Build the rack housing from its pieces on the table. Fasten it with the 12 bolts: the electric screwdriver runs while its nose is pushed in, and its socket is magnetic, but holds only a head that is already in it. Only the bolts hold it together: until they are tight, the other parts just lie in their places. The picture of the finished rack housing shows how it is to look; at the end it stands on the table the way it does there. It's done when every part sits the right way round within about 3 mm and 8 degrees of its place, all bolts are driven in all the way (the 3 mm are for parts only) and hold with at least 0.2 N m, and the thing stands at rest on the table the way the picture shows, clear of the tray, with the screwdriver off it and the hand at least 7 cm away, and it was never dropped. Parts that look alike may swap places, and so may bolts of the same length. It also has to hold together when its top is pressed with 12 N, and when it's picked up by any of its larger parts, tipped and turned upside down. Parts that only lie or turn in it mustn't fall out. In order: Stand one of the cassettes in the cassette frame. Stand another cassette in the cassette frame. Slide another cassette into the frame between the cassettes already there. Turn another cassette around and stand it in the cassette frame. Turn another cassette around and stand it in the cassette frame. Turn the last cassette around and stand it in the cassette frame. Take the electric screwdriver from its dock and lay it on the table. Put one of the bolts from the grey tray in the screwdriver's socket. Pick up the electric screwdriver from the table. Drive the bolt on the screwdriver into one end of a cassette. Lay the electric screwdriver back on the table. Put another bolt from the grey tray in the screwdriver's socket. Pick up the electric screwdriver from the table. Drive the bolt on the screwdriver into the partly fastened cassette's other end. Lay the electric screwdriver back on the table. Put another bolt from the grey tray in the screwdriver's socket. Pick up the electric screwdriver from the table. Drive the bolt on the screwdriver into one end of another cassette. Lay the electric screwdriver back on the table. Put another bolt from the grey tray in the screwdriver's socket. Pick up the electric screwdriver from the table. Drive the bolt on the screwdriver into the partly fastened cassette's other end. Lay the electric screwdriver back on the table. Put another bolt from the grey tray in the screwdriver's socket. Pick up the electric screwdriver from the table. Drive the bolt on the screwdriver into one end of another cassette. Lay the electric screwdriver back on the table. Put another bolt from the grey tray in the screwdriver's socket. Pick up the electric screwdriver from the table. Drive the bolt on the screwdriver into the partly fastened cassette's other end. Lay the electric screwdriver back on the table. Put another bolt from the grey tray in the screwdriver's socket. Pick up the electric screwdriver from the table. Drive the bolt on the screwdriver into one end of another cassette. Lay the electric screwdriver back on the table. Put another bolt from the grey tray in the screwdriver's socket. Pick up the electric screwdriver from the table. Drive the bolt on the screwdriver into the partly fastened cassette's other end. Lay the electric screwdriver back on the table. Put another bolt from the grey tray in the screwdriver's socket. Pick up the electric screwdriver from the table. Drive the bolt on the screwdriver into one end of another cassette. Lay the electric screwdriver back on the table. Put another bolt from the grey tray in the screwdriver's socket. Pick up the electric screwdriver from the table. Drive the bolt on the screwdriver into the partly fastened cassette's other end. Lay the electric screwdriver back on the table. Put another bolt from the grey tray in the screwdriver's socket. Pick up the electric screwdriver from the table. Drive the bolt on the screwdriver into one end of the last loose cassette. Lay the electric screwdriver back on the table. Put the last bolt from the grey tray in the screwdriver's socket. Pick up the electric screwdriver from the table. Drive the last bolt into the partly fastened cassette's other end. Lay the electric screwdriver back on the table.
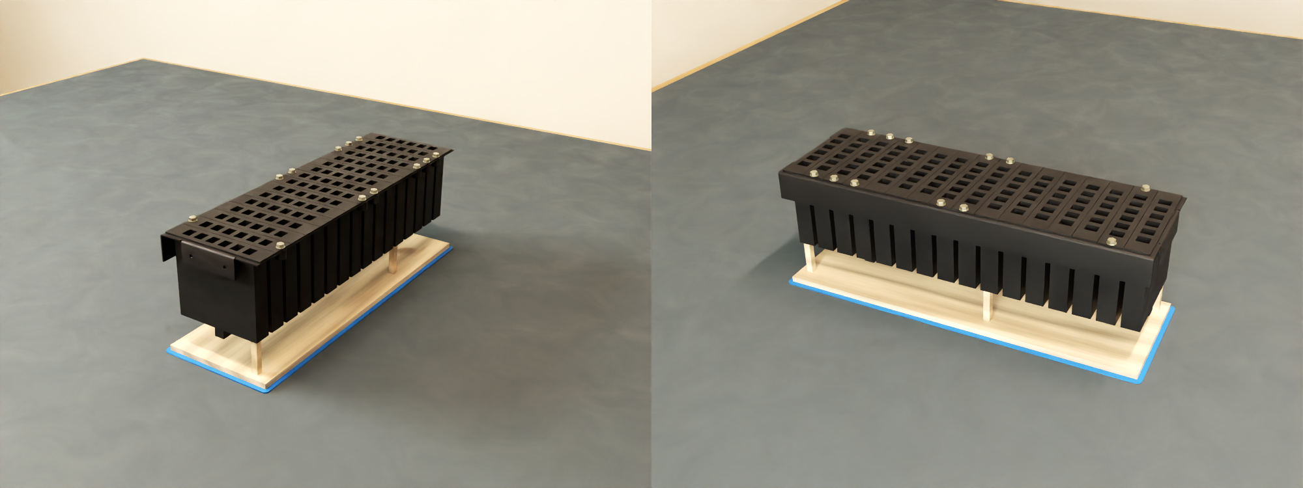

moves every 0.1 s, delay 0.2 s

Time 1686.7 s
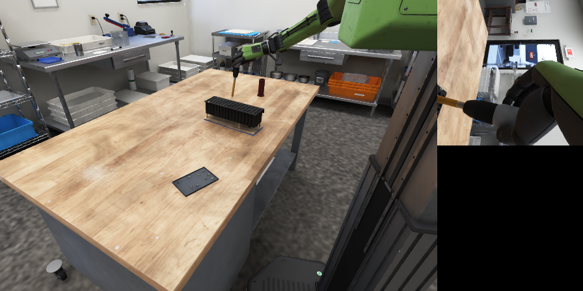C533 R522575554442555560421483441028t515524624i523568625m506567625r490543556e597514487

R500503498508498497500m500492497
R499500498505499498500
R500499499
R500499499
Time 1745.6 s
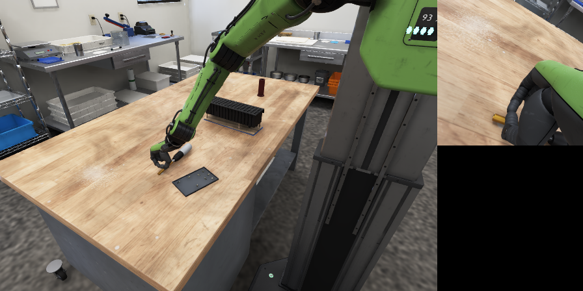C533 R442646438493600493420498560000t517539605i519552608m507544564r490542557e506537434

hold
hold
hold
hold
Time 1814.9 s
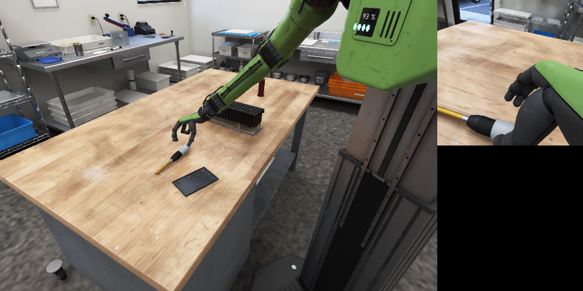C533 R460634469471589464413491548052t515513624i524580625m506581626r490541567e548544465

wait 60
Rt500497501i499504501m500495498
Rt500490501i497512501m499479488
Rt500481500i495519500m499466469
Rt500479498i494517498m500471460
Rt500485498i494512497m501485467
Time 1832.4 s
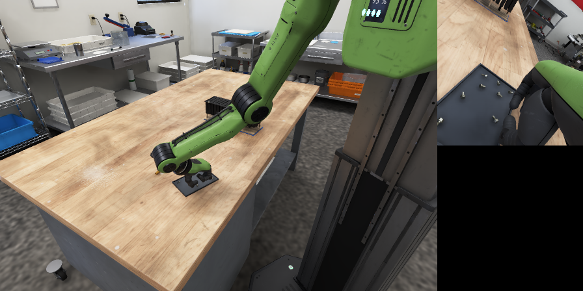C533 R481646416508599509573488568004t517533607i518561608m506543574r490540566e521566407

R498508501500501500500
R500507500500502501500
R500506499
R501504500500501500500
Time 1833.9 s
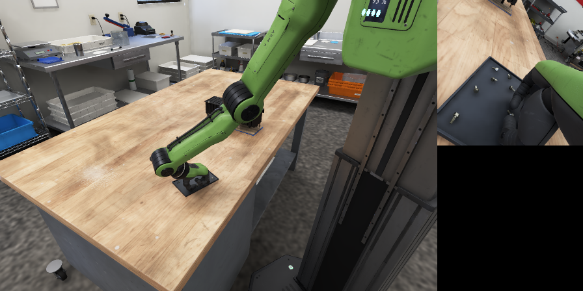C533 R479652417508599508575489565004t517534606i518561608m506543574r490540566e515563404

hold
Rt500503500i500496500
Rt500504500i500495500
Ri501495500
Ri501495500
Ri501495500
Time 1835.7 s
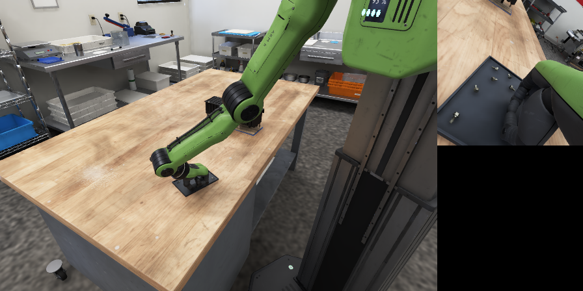C533 R479652417508599507575489565000t518538606i520551608m506544567r490540559e515563403

R500497500500499500500r500501499
R500495500500498500500
R501492500500498500500
R501491499500498500500t500503498
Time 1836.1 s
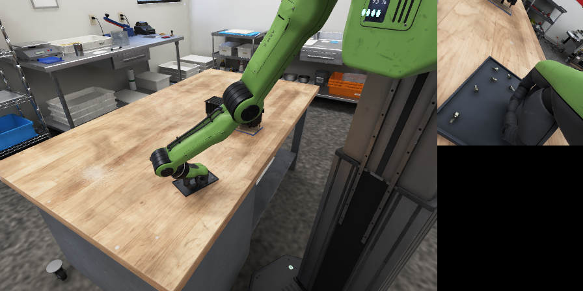C533 R479651417508599507574489566000t518539606i520551608m506545565r490542558e515563404

R502491498500498500500
R503491497500498500500
R505492496
R505494495
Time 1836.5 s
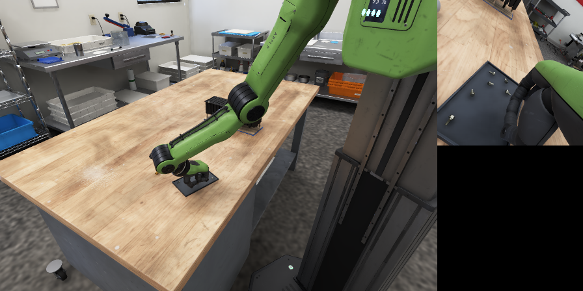C533 R480648417507599508572490568000t518539606i520551608m506545564r490542557e519565406

R505495494
R504495495
R503496496500499499500
R502498498
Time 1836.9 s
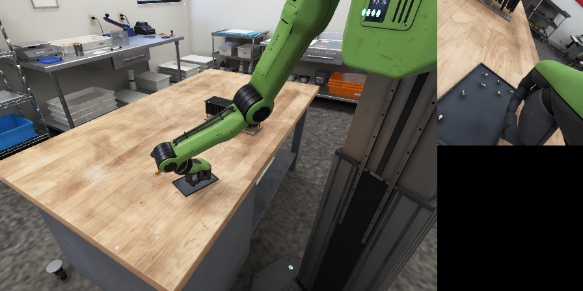C533 R482645415507599508572490569000t518538606i520551608m506545564r490542557e523566408

R502500499500500500500
R501500500
hold
hold
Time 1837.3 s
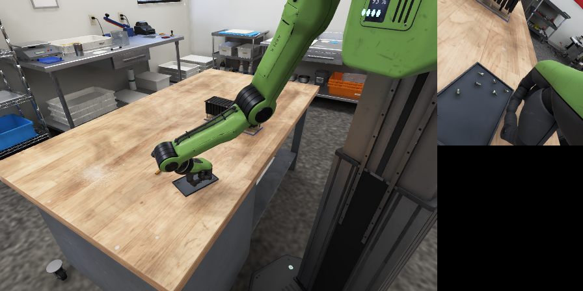C533 R483644414508599508571489569000t518538606i520551608m506545564r490542557e525567408

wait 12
Rt500503499
hold
hold
hold
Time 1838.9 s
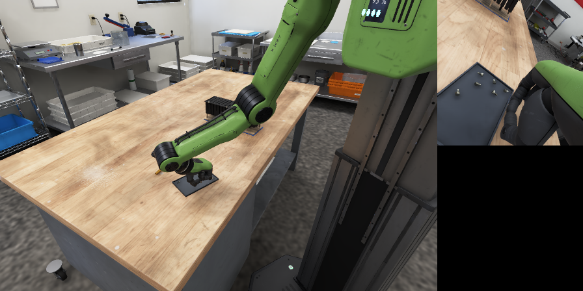C533 R483644414508599508571489569000t518538606i520551608m506545564r490542557e525567408

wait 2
R499500500500499500500
R496499503498496501500
R491498508497493502500
R487497513495489502500
R483496516494485503500
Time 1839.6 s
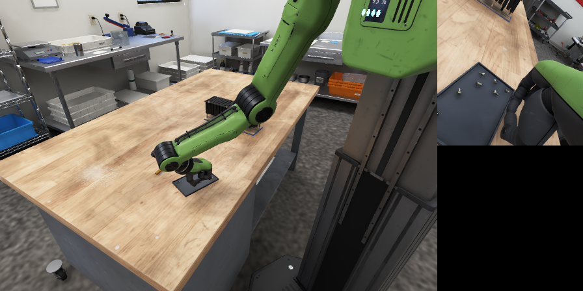C533 R482643414507600506570491571000t518538606i520551608m506545564r490542557e525567409

R481496518495484504500
R480496517495484504500
R481496516496483504500
R482496515496483504500
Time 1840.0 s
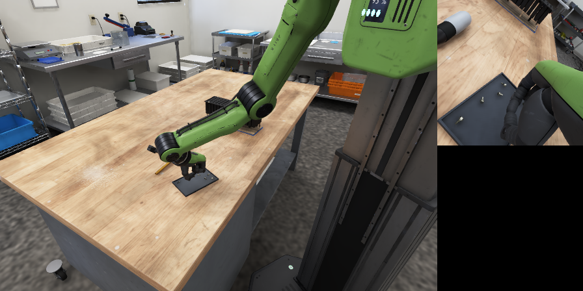C533 R475642421502600500554499584000t518539606i520551608m506545564r490542557e526566415

R483495514497483503500
R484494513498483503500i500496497
R484495512498483504500
R484496511499483504500
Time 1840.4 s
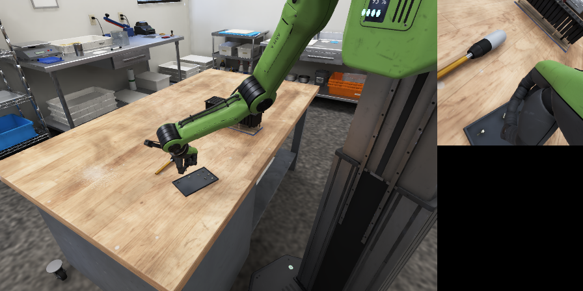C533 R467640427498600495531506595000t518539606i520551608m506545564r490542557e527564422

R485496510499483503500
R485495509500483503500
R485494508500483503500
R486494507500483503500
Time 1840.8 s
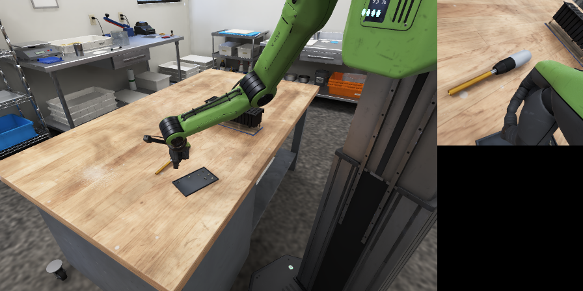C533 R460638432495599491506509599000t518538606i519551608m506545564r490542557e529562428

R487494506500483503500
R487494505501483503500
R487495505501483502500
R487496504502483502500
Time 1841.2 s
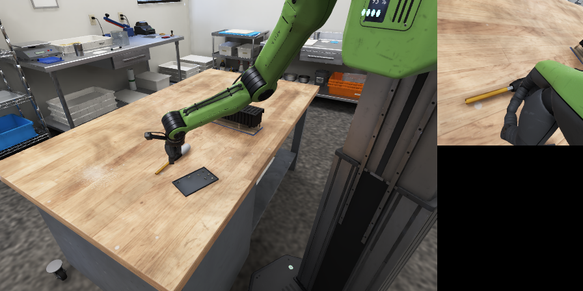C533 R453636435493599490479508597000t518538606i519551608m506545564r490542557e530560433

R488496504502483503500
R490496503502483503500i501495497
R491496503503483502500
R490495502503483502500
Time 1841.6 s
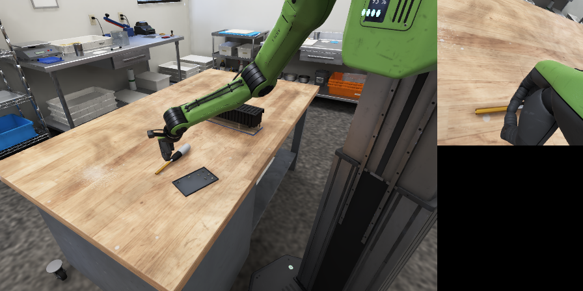C533 R448634437493599491455505589000t518539606i519551608m506545564r490542557e530558437

R490496502503483503500
R490497501503484503500
R491497501503486502500
R493497500503488502500
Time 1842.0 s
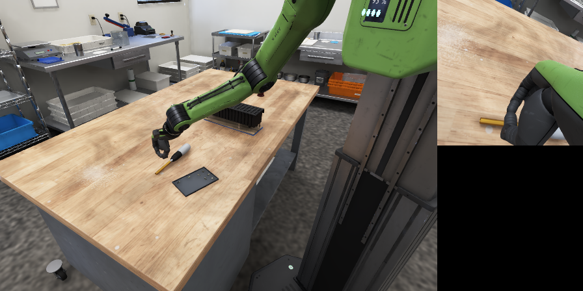C533 R444632438492599493433500575000t518538606i519551608m506545564r490542557e531556441

R496498500502491501500
R498498500502494501500
R499499500
hold
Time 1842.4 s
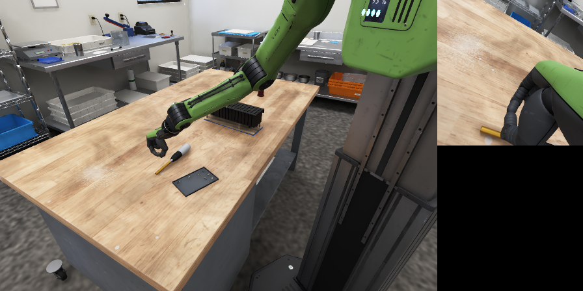C533 R440631438490599496421495561000t518538606i519551608m506545564r490542557e531555443

R500500499500500500500
hold
hold
R500502500
R500509500e500509500
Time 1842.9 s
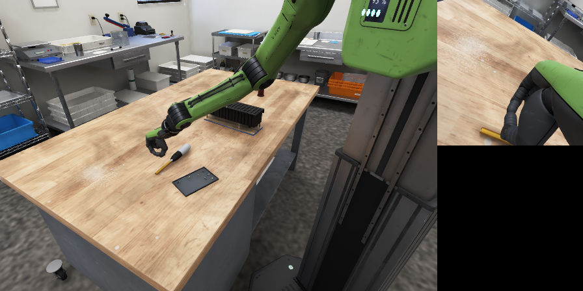C533 R440631438490599496419494559000t518538606i519551608m506545564r490542557e531555443

R500517500e500518501
R500523500e501524501
R500525500e500525501
R500523499e500524501
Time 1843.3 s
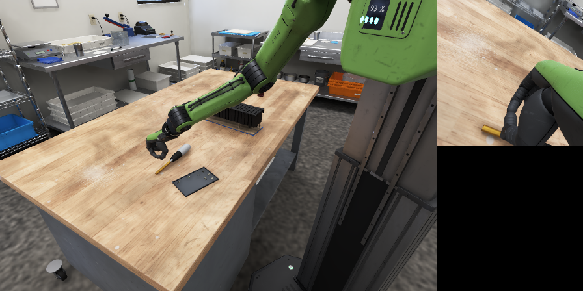C533 R440635438490599496419494559000t518538606i519551608m506545564r490542557e531559443

R500516499e501518501
R500507500
Ri501495496
hold
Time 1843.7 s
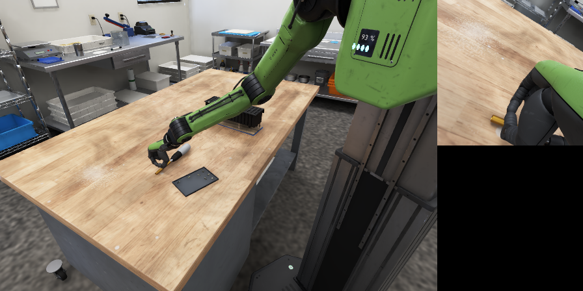C533 R440645438490599496419494559000t518538606i519551608m506545564r490542557e531568443

hold
hold
Rt500502499
hold
hold
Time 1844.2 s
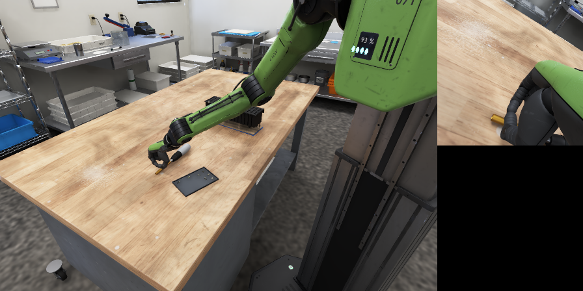C533 R440645438490599496419494559000t518538606i519551608m506545564r490542557e531568443

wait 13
R500500499
R498501498499501501500
R496502496498502501500
R495502493497503501500
R494502492496503502500
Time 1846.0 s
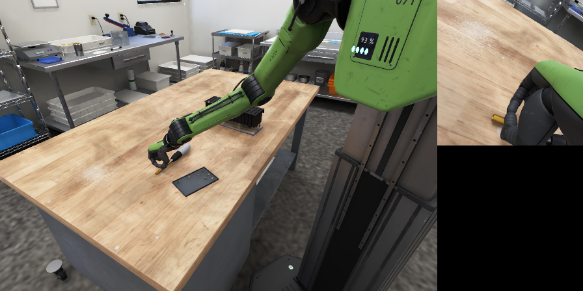C533 R440645438490599496420494559000t518538606i519551608m506545564r490542557e531569442

R495505492497502501500
R495507492498501500500
R495508491498500500500
R495508492499499500500
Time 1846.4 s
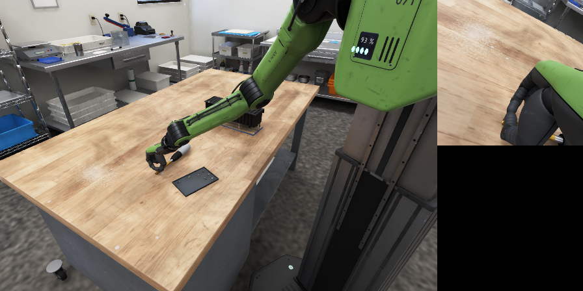C533 R437647435488599491422496563000t518538606i519551608m506545564r490542557e529570439

R497507496499498500500
R499507499
R500505501
R501503502
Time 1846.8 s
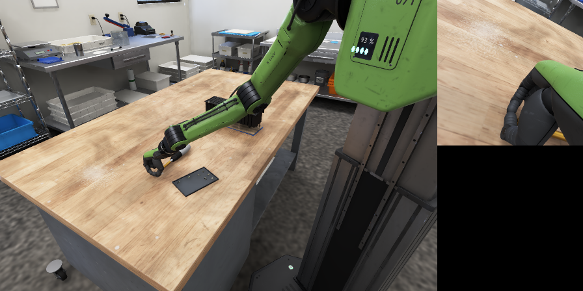C533 R435650432488599489421498562000t518538606i519551608m506545564r490542557e527572435

R501501502
R502501502
R502500502
R502499502
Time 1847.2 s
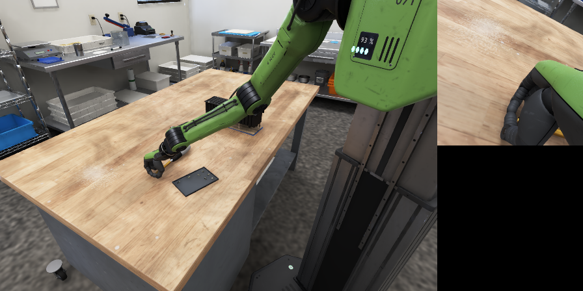C533 R436652432488599488421498561000t518538606i519551608m506545564r490542557e527572434

hold
hold
R499500501501500499500
R499501502
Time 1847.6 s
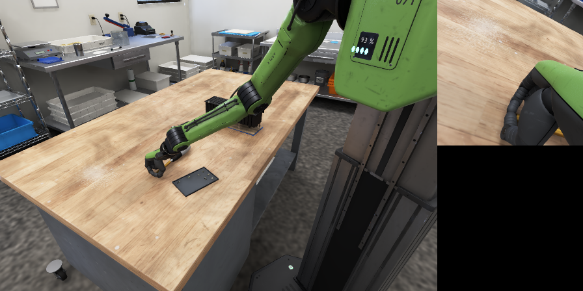C533 R436652433488599489421498561000t518538606i519551608m506545564r490542557e528572435

R499501502501500499500
hold
R501499501501500499500
R502499500502500499500
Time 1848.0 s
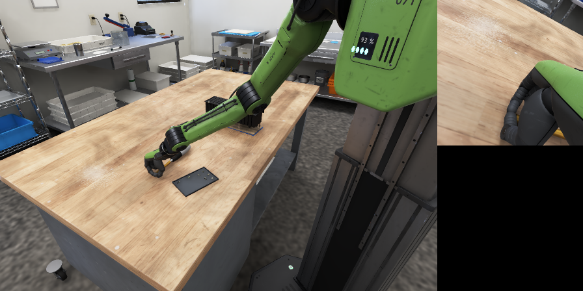C533 R436652433489599490421498561000t518538606i519551607m506545564r490542557e527572435

R503499500502499498500
R503499499t499503499
R503499499
R503500499
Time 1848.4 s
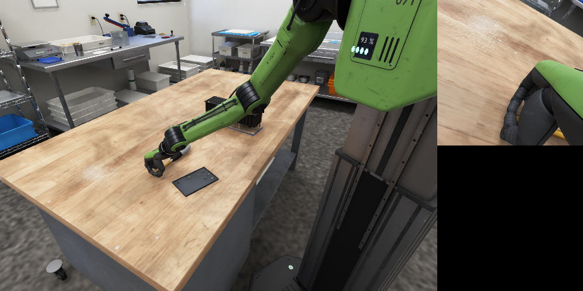C533 R436651434491599492421498561000t518538606i519551607m506545564r490542557e527572435

R503501499501499499500
R503501499502499498500
hold
R502500500
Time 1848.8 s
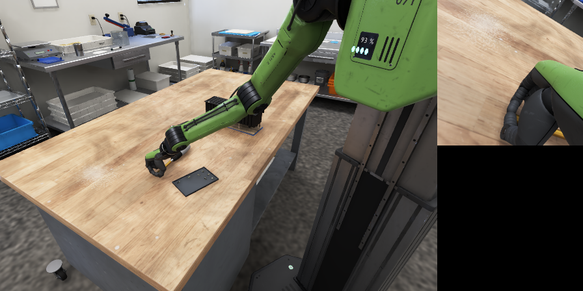C533 R438652433492599493420498560000t518538606i519551608m506545564r490542557e527572435

R502501500500499500500
R502501500501499499500
R502500499502499498500
R501500500502499498500
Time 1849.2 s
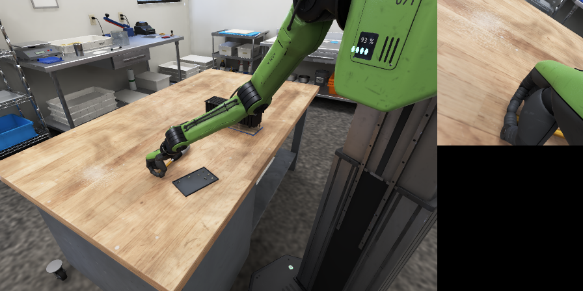C533 R438652433494600494420499559000t518538606i519551608m506545564r490542557e528572435

hold
R499500501501499499500
R499500502
hold
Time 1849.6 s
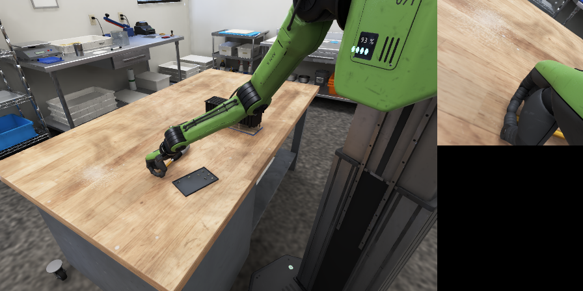C533 R439652433496600496419499558000t518538606i519551608m506545564r490542557e527572434

R499500502500501501500
R499500503499502501500
R499500503499502502500
R499500502499501502500
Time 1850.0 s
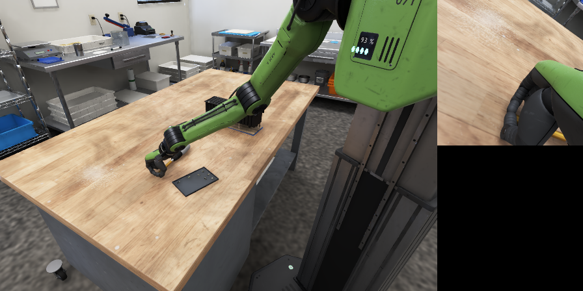C533 R438652434497600496419499558000t518538606i519551608m506545564r490542557e526572434

R499500502499501502500
R499500502499501502500
R499500502499501501500
hold
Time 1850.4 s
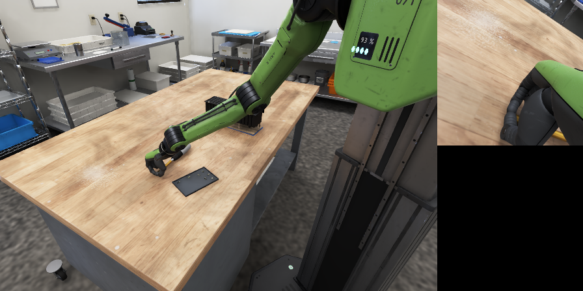C533 R437652435494600495420499560000t518538606i519551608m506545564r490542557e526572435

R500500501501500500500
R500500501501499499500
R501500500502499498500
hold
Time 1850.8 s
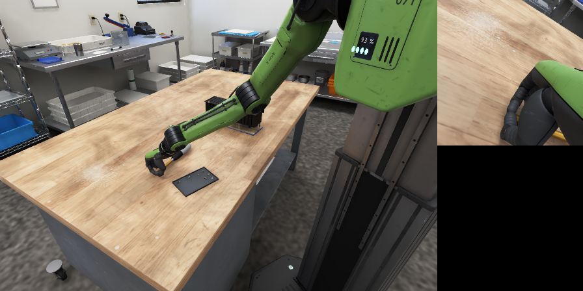C533 R437652435493600494420498560000t518538606i519551608m506545564r490542557e526572435

R502500499
hold
R500500498
R499500497499500501500
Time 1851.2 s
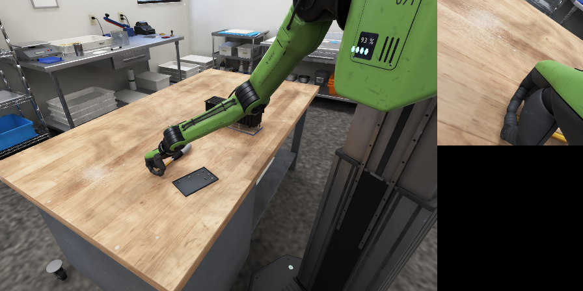C533 R437652435495600496420499560000t518538606i519551608m506545564r490542557e526572434

R498500496
R497500496
hold
hold
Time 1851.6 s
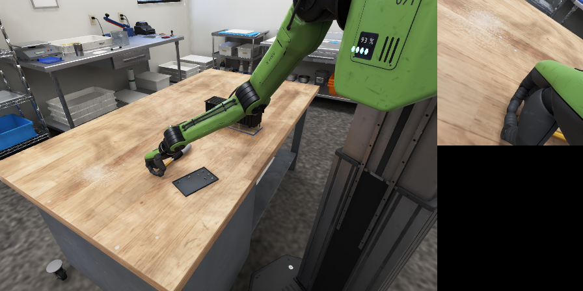C533 R437652434495600495420499560000t517538606i519551608m506545564r490542557e526572434

hold
hold
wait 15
R502500502498501503500
R504500505495503506500
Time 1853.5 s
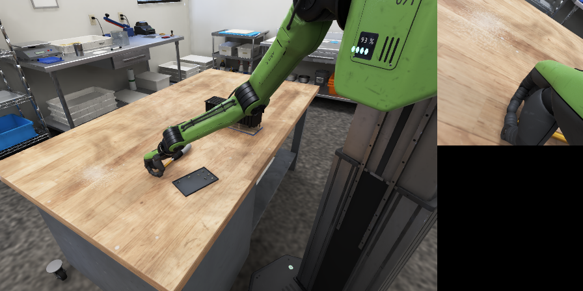C533 R436652434495600495420499560000t517538606i519551608m506545564r490542557e525572433

R504500505496503505500
R503501502
R502501501501500500500
R502500500
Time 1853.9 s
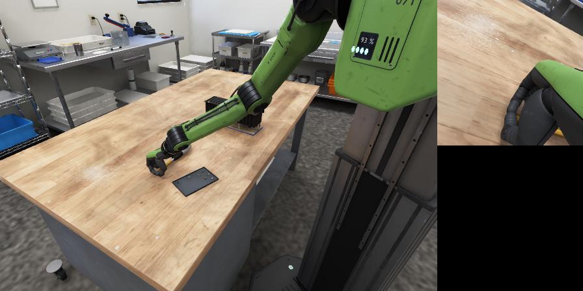C533 R437652435489599490422498562000t517538606i519551608m506545564r490542557e528572436

R502498501501500499500
R501498501501500499500
R499499501502500499500
R498499501502500499500
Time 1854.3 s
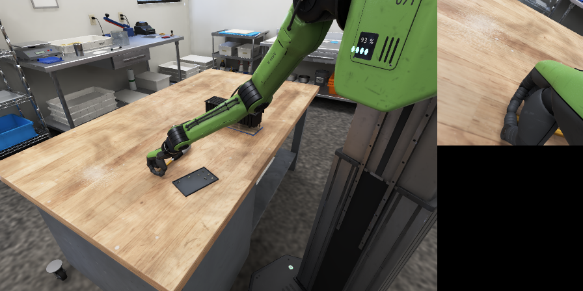C533 R438651435490599491421498562000t517538606i519551608m506545564r490542557e528571436

R498500501
R498501502
R499501501501500499500
R499500501502499499500
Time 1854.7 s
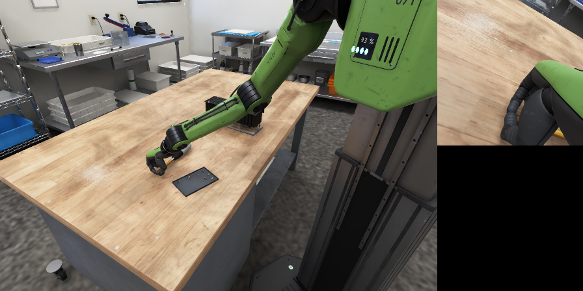C533 R437651436491599493421498562000t517538606i519551608m506545564r490542557e527571436

R499500501
R499500502
R499501502501500499500
hold
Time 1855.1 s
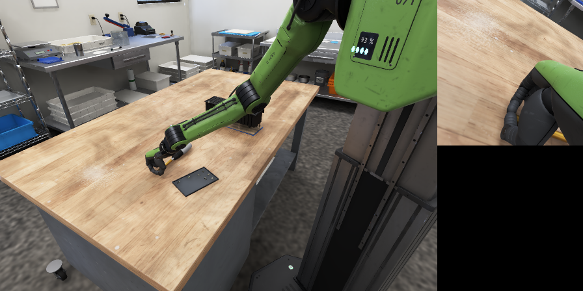C533 R437652436492600494421498561000t517538606i519551608m506545564r490542557e526571435

R500501501501500498500
R500500501502500498500
R501500500502499498500
R502500500
